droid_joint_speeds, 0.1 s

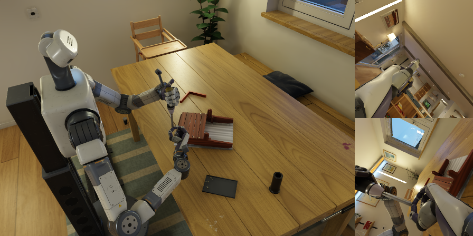R joints 2 43 -23 108 141 -41 6, 431 -95 207, -28 92 25, 94 32 -11, 0, tips 18 41 106, 19 53 108, 7 45 63, -10 43 56, -22 42 51. L joints 37 10 -41 104 126 -42 17, 394 -131 414, -71 -65 25, -70 64 -32, 0, tips 69 -93 80, 22 -49 86, 5 -43 81, -11 -41 78, -29 -44 74. Torso joints 681. Base. Camera 132 -1002 1037, 27 73 -63, 92 -40 -7

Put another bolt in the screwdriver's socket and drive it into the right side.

[-0.01, 0.00, 0.00, 0.01, 0.00, 0.00, 0.00, 1.00, 0.000, 0.000, 0.000, 0.000, 0.000, 0.000, 0.000, 0.000, 0.000, 0.000, 0.000, 0.000, 0.000, 0.000, 0.000, 0.00, 0.00, 0.00, 0.01, 0.00, 0.01, 0.00, 1.00, 0.000, 0.000, 0.000, 0.000, 0.000, 0.000, 0.000, 0.000, 0.000, 0.000, 0.000, 0.000, 0.000, 0.000, 0.000, 0.000, 0.000, 0.000, 0.00]
